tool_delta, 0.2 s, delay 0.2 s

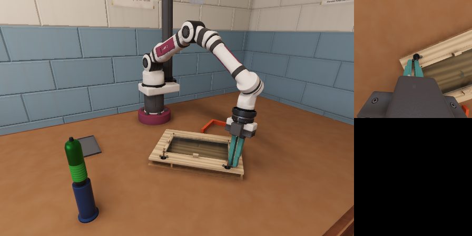R 184 376 512, -10 99 -14, -76 1 65, 6. Camera 426, 1 40 91, 100 -2 0

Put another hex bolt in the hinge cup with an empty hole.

R500500503500500500494
